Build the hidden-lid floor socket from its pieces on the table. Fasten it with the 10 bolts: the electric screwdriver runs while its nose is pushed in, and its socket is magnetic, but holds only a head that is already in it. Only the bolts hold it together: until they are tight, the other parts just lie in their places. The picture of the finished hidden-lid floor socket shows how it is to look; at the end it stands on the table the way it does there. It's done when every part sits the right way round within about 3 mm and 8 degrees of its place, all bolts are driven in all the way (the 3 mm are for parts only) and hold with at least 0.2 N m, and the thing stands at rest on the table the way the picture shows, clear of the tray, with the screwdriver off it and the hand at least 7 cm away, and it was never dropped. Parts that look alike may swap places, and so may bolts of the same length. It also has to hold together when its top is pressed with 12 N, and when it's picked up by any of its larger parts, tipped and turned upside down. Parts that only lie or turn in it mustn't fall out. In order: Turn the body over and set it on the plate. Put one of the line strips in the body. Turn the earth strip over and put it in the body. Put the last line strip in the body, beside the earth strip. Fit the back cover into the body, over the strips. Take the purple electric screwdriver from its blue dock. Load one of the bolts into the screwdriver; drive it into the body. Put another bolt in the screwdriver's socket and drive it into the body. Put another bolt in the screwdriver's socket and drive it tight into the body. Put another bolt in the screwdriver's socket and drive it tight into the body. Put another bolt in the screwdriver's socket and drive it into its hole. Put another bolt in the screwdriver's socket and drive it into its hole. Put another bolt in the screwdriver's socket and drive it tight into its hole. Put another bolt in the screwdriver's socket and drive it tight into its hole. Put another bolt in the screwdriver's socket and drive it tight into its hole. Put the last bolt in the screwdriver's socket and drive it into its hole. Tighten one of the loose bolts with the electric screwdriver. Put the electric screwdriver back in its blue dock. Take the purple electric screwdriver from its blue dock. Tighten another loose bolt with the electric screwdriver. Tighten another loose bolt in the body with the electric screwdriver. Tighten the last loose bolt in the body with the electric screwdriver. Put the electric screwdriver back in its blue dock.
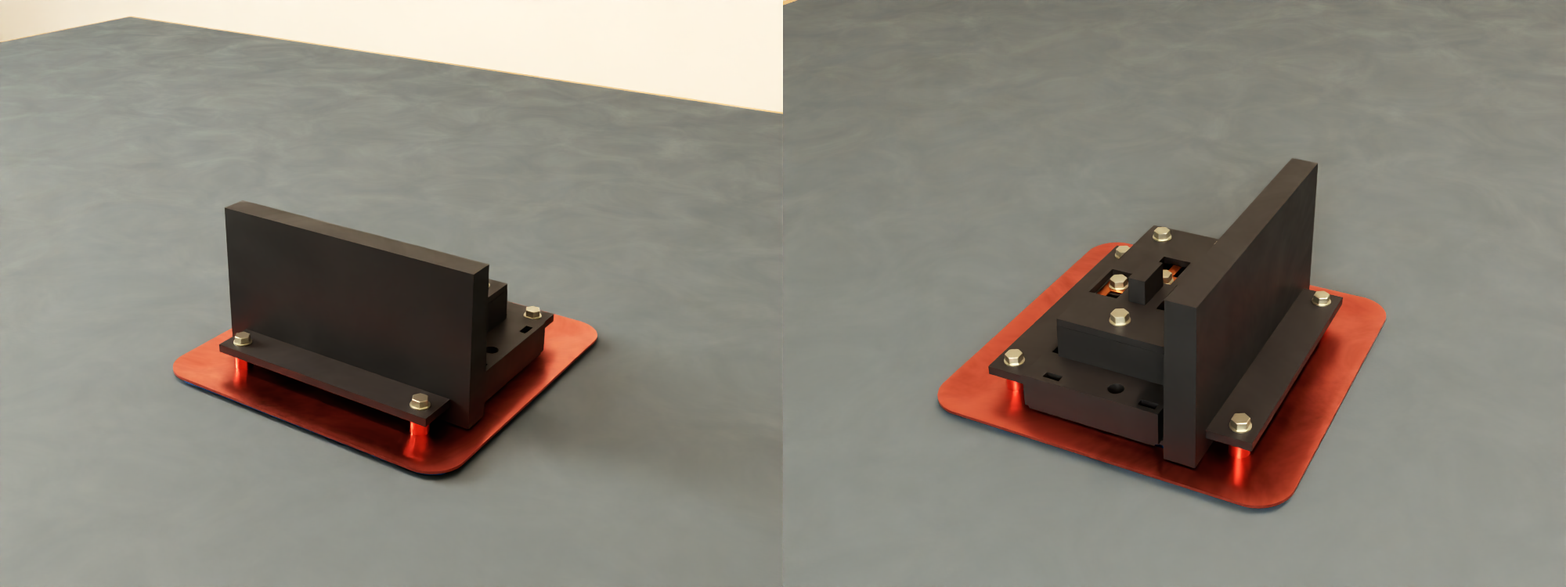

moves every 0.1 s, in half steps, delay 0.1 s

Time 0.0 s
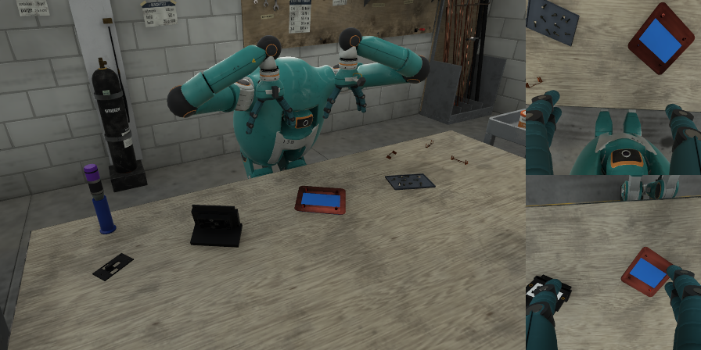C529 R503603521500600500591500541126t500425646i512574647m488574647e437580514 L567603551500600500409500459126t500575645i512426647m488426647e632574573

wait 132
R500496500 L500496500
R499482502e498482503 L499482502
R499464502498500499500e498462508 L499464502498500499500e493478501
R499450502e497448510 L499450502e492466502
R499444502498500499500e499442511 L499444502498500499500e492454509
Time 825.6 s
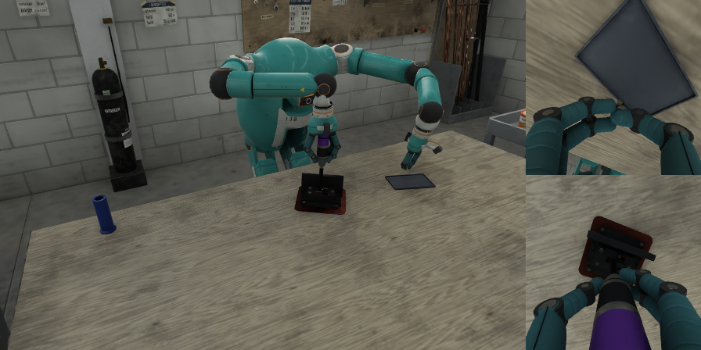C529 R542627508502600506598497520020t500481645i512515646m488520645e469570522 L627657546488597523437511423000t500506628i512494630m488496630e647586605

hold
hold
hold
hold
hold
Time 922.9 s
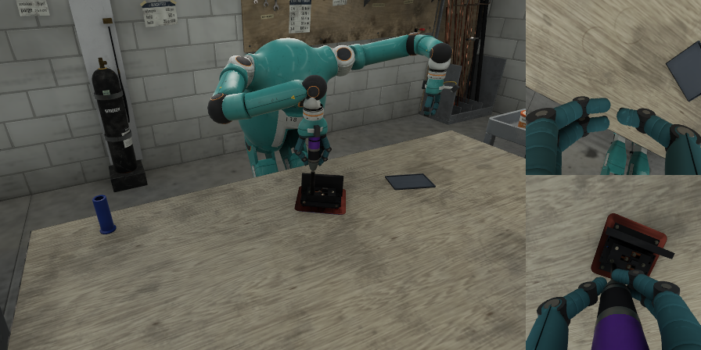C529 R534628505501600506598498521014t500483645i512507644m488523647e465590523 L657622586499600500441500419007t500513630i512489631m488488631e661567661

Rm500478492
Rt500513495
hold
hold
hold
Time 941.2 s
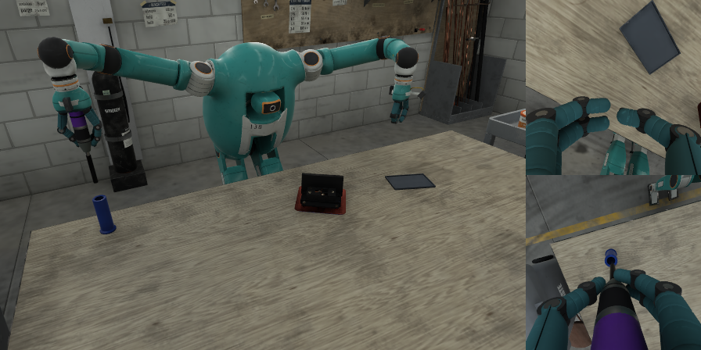C529 R374596478501600507598497521016t500482646i512509644m488522647e372553548 L621623570499600500441500419007t500513630i512489631m488488631e625567645

R497528501
R499518502
R500508500
hold
hold
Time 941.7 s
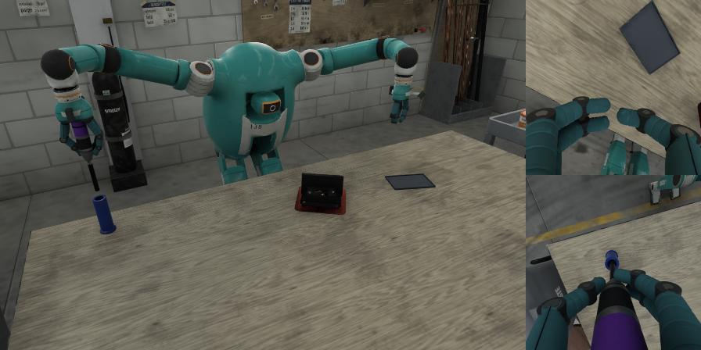C529 R374602479501600506598497521016t500482646i512509644m488522647e371553549 L621622570499600500441500419007t500513630i512489631m488488631e625567645

hold
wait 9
R500502500
R502506501
R501508503
R499508502501500498500
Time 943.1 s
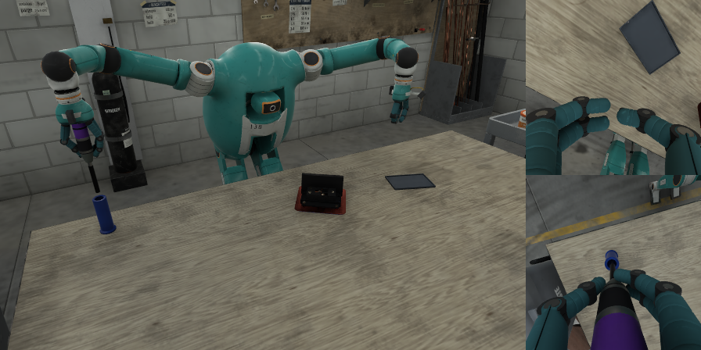C529 R374603479501600506598497521016t500482646i512509644m488522647e371553549 L621623570499600500441500419007t500513630i512489631m488488631e625567645

R500508500
R500508500
R498508499
R498508499
R501510498
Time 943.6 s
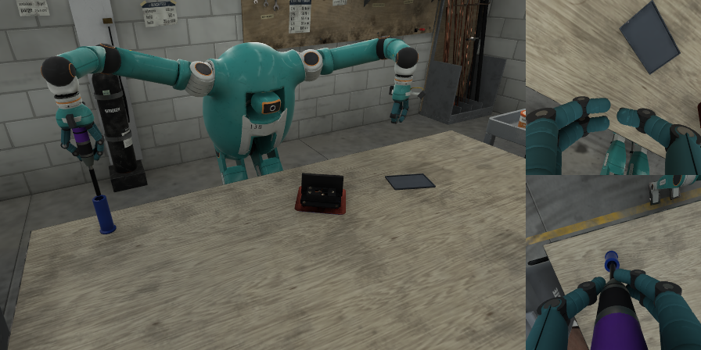C529 R374606478502600507598496521016t500482646i512509644m488522647e371553549 L621622570499600500441500419007t500513630i512489631m488488631e625567645

R503508499
R502506501
R499504502
R499504502
hold
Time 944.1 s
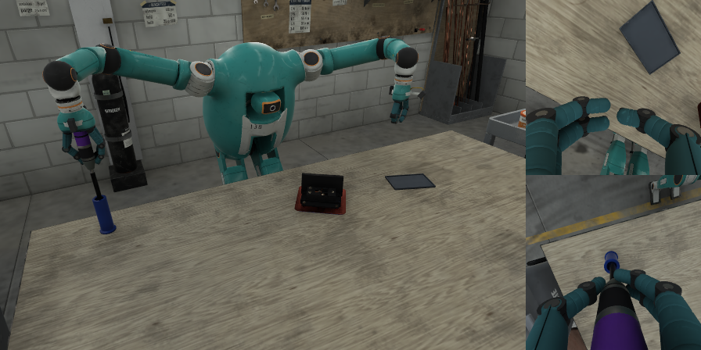C529 R374608478502600507598496521016t500482646i512509644m488522647e371553549 L621622570499600500441500419007t500513630i512489631m488488631e625567645

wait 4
R501500498
R501508498
R500520500
R500536500
R501548498
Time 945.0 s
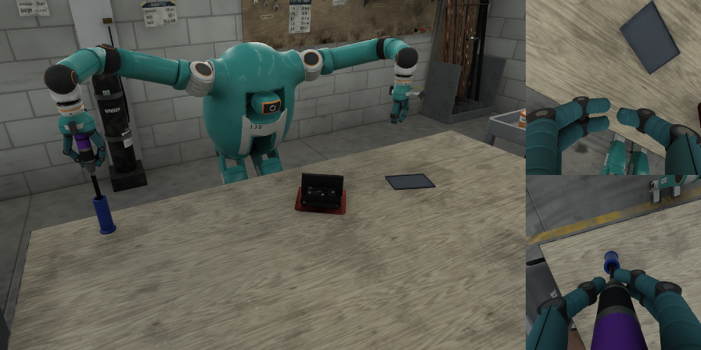C529 R374611478502600507598497521016t500482646i512509644m488522647e371553549 L621623570499600500441500419007t500513630i512489631m488488631e625567645

R503556499
R500558500
R499552502497500501500
R497542501
R497528501
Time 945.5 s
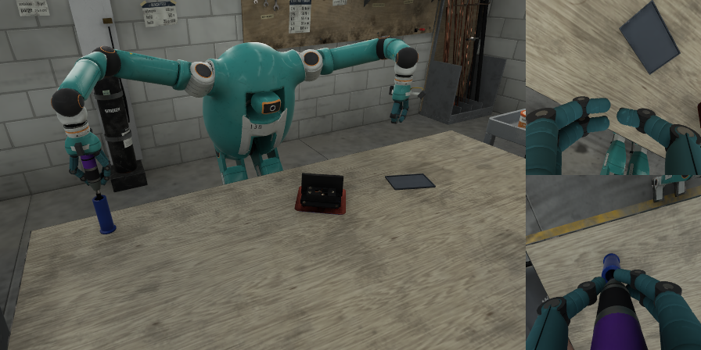C529 R374626478502600507598497521016t500482646i512509644m488522647e371555548 L621623570499600500441500419007t500513630i512489631m488488631e625567645

R500516500
R500504500
hold
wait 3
R500500500
R500502500
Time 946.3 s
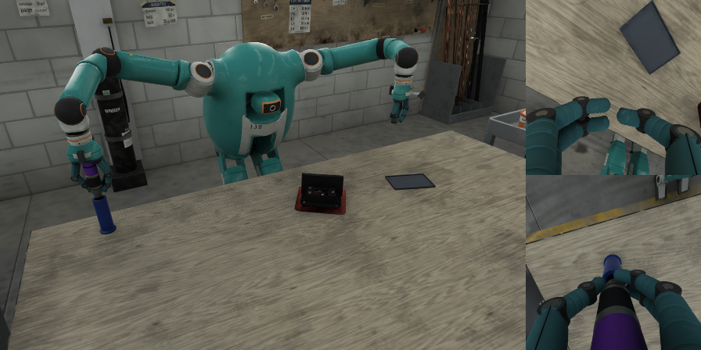C529 R373631478502600506598497521016t500482646i512509644m488522647e371556547 L621622570500600500441500419007t500513630i512489631m488488631e625567645

R502506501
R502508501
R502508501
R501508503
R501508503
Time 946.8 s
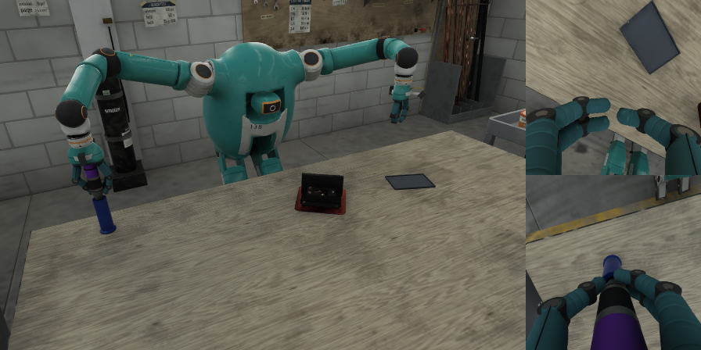C529 R374633478502600506598497521016t500482646i512509644m488522647e371556547 L621622570499600500441500419007t500513630i512489631m488488631e625567645

R499506502
R498506499
R500506500
R500506500
R500498500
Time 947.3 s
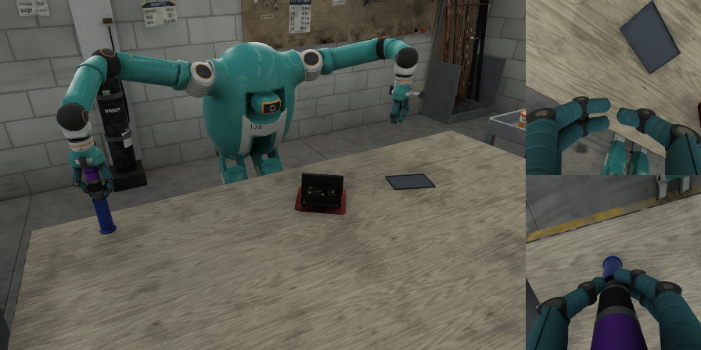C529 R374635478502600506598497521016t500482646i512509644m488522647e371556547 L621622570499600500441500419007t500513630i512489631m488488631e625567645

hold
Rm500486495
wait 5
R500500500t500504499m500493498
Rt500499500m500501500
Rt500498500i500502500m500502500
Rt500497500i500503500m500503500
Rt500496500i500505501m500503500
Rt500492499i500513501m500508499
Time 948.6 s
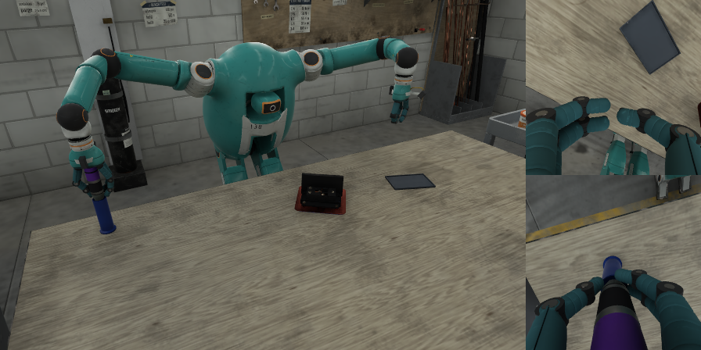C529 R374635478502600506598497521021t500479646i512510644m488525648e371556547 L621623570499600500441500419007t500513630i512489631m488488631e625567645

Rt500485499i500522502m500515499
Rt500481499i500526501m500518499
Ri500520501
Rt500492500i500512501
hold
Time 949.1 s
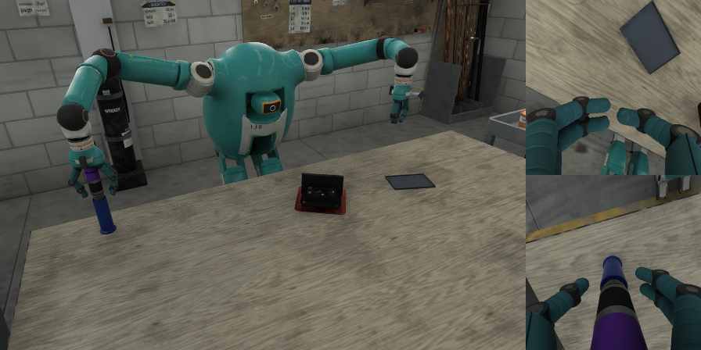C529 R374635478502600506598497521063t500459645i512537646m488542647e371556547 L621623570499600500441500419007t500513630i512489631m488488631e625567645

hold
Ri500501500
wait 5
R500498500
R502494501
R501492498
R503490495497502501500m500498500
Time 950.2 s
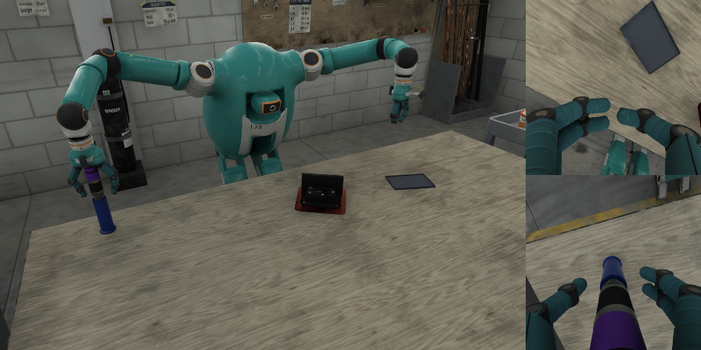C529 R374634478502600506598497521067t500458645i512540647m488544646e371556547 L621623570499600500441500419007t500513630i512489631m488488631e625567645

R504492493495504502500m500497500
R503494490495504502500
R502496492495504502500
R501498494495504502500
R500498496495504502500
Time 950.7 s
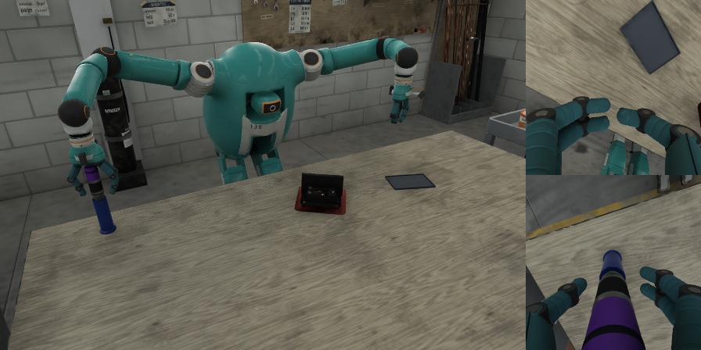C529 R375632476501600501598499517066t500458645i512540647m488542646e371555548 L621622570499600500441500419007t500513630i512489631m488488631e625567645

hold
R500500500
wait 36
Rt500501500i500499500m500499500
R500502500t500504500i500497500m500497500
R500504500t500513499i500490499m500490500
R500506500t500522496i500483497m500483498
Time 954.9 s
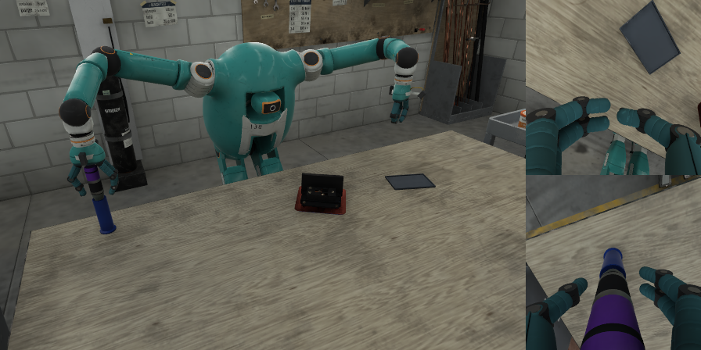C529 R375633476500600500599500516059t500462645i512538647m488539646e371555548 L621623570499600500441500419007t500513630i512489631m488488631e625567645

R501510498t500532490i500474494m500474494
R501510498t500494501i500504501m500502500
R503510499500500500500t500485503m500510502
Rt500480504i500516503m500515503
R503502499t500491501i500507500m500507501
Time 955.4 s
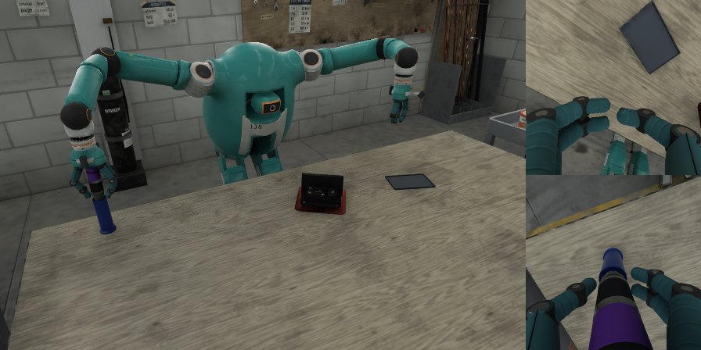C529 R375635476500600500599500516048t500467645i512532647m488532646e371556547 L621622570499600500441500419007t500513630i512489631m488488631e625567645

Rt500501500i500499500m500499500
Rt500512500i500488500m500489500
Rt500512500m500488500
Rt500512500i500488500m500488500
Rt500513500i500487500m500488500
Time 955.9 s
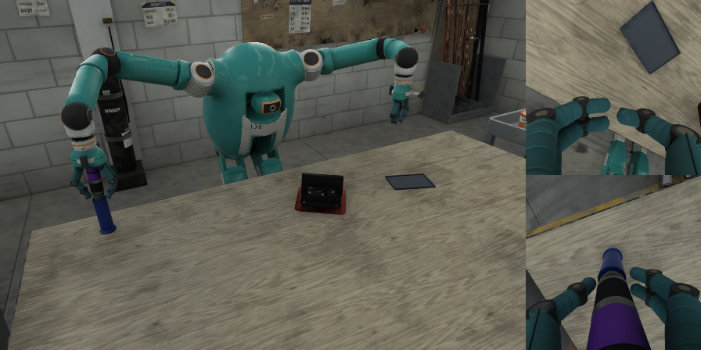C529 R375635475500600500599500516039t500471646i512527647m488527647e371556547 L621623570499600500441500419007t500513630i512489631m488488631e625567645

Rt500505499i500496499m500496499
Rt500514495i500490497m500490497
Rt500525488i500484493m500484493
Rt500531483i500478490m500478490
Rt500530484m500479491
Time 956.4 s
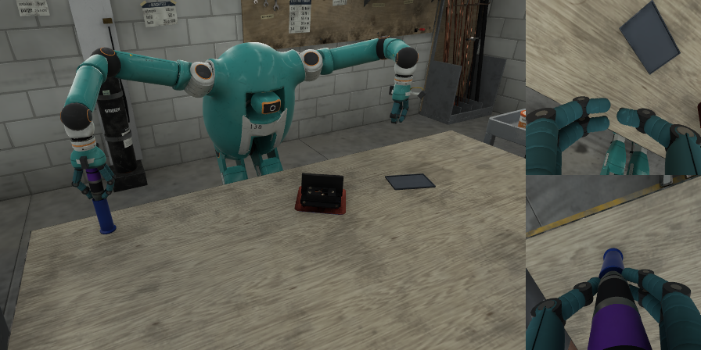C529 R374635475500600500599500516023t500478645i512518646m488519645e371556547 L621622570500600500441500419007t500513630i512489631m488488631e625567645

Rt500532484i500477491m500477491
Ri500478491
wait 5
R502494501
R502486501
R502472501m500477490
R502454501
R499438502
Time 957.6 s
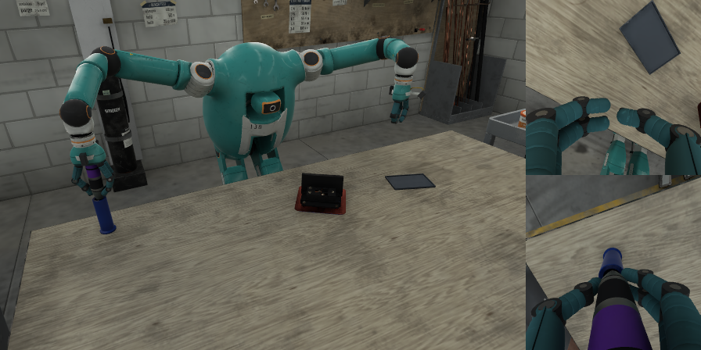C529 R375631476500600500599500516022t500479645i512518646m488519646e371555548 L621622570499600500441500419007t500513630i512489631m488488631e625567645

R497428505
R498424503
R501420498
R505424496
R510432499
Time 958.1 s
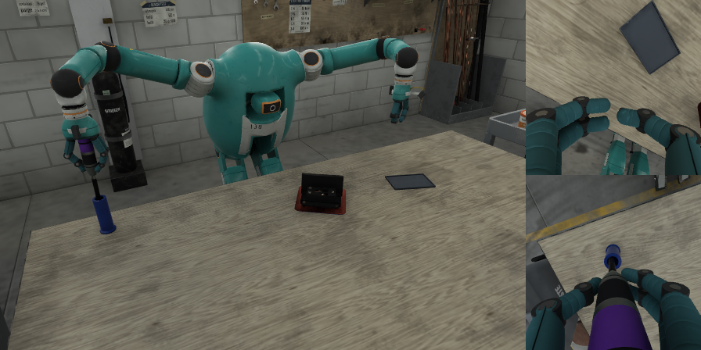C529 R375611476500600499599500516022t500479645i512517646m488519646e371552551 L621622570500600500441500419007t500513630i512489631m488488631e625567645

R526446503
R543460506
R564478509
R581492511
R592502515500498500500
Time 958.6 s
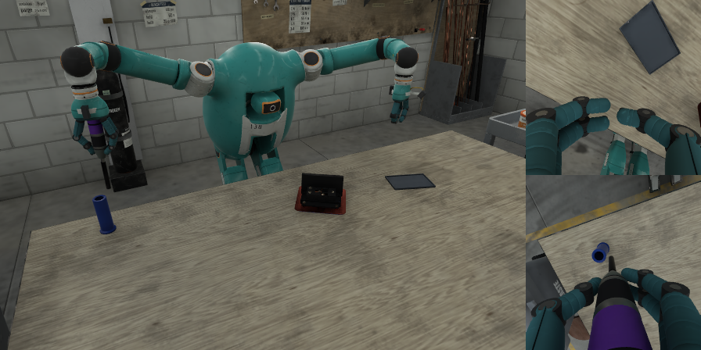C529 R386601477500600499599500516022t500479645i512517646m488519646e371551550 L621622570500600500441500419007t500513630i512489631m488488631e625567645

R595504519
R597506516
R603510512501498498500
R606510512
R601506513
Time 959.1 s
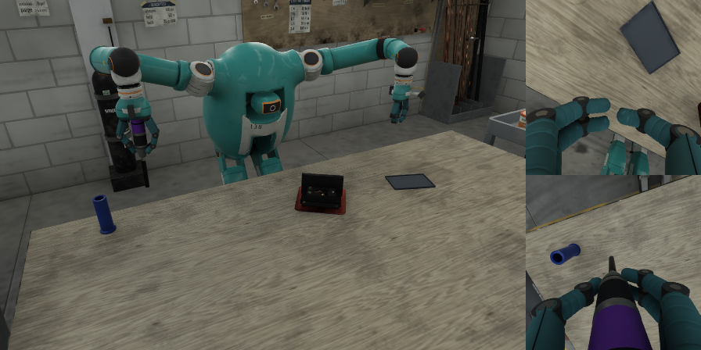C529 R414603482500600499598501518022t500479645i512517646m488519646e373554545 L621622570500600500441500419007t500513630i512489631m488488631e625567645

R599504517
R598502518e533522450
R598500518501498498500
R600500518
R600502518500498500500
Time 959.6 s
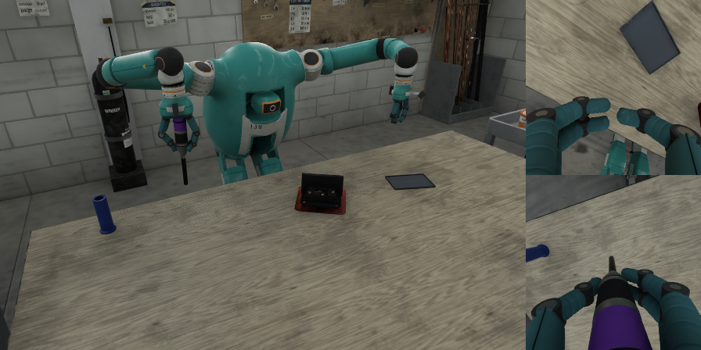C529 R444604487500600500598500519022t500479645i512517646m488519646e384563528 L621622570500600500441500419007t500513630i512489631m488488631e625567645

R599502517
R600502515e567518446
R600502515
R600502518501498498500e577504456
R599500519e576490467
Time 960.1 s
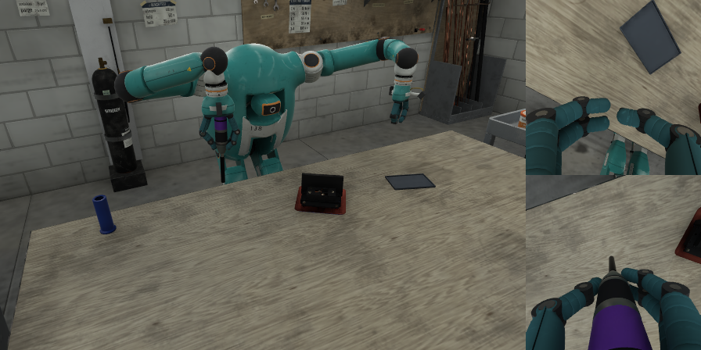C529 R469605491500600500598500519022t500479645i512517646m488519646e399568516 L621623570500600500441500419007t500513630i512489631m488488631e625568645

R598504521
R599508519m500476489e583494471
R591506514500498500500e576486479
R576496516
R559490513
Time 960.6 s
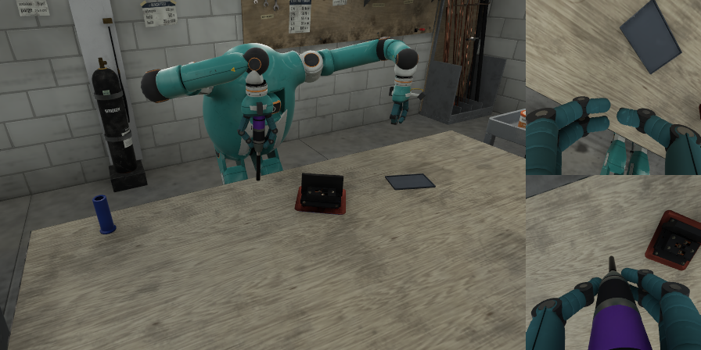C529 R497606496500600500598500521022t500479645i512517646m488519646e425565507 L622622570500600500441500419007t500513630i512489631m488488631e625567645

R539504508
R522502501
hold
hold
hold
